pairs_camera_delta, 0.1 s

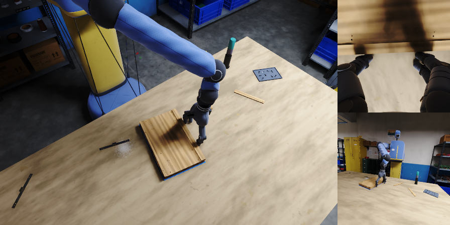R 120 90 1093, -14 62 77, -32 -76 56, 111, tips 0 -67 177, 15 65 178, -15 66 178. Base. Camera 954, 1 -60 -80

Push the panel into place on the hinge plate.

position x=-4 y=+4 z=+3 rotation rx=-1.2 ry=-0.3 rz=-0.1 grip=-1 thumb thumb_x=+0 thumb_y=+0 thumb_z=+0 index index_x=+0 index_y=+0 index_z=+0 middle middle_x=+0 middle_y=-2 middle_z=+2 | base forward=+0 left=+0 turn_left=+0.0
